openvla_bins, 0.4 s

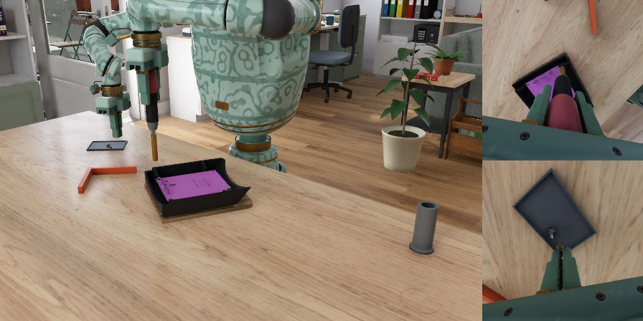R -387 -85 1511, 3 94 33, 39 -31 87, 4. L -216 -151 1150, -1 93 37, 37 -35 86, 34. Base. Camera 1284, 0 -93 -37

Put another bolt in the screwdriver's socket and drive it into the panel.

141 128 103 98 71 89 0 110 61 141 128 129 126 56 128 128 128
